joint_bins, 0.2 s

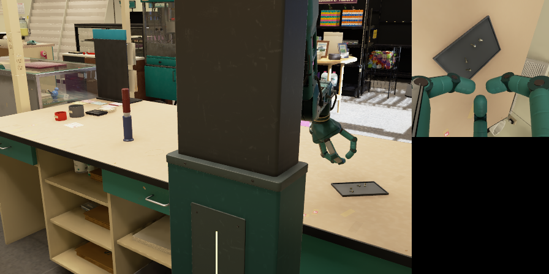R joints -11 18 76 0 -74 114, 527 3 96, 12 -57 -81, -36 -79 50, 17, tips 0 -17 136, 15 9 136, -14 8 136. Torso joints 777. Base. Camera -713 -377 543, 77 57 -28, 60 -80 -1

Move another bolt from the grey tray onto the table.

141 136 125 137 137 162 30 128 128 128 128 128 128 128 128 128 128 128 128 128
